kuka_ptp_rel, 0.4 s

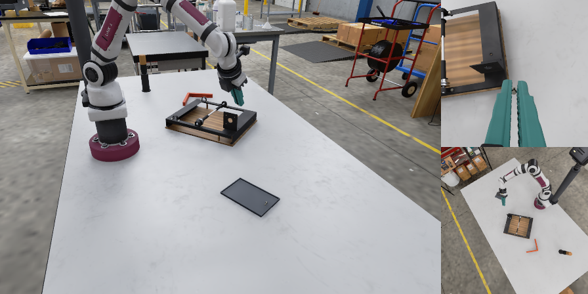R joints 39 27 99 22 67 72, 413 -161 202, 38 39 -84, 50 -85 -16, 6. Camera 53 -998 575, 29 81 -52, 94 -33 1

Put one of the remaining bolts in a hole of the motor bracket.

PTP_REL {A1 -15.53, A2 -3.66, A3 -2.40, A4 -19.04, A5 -1.80, A6 21.28}
GRIP(5.5)
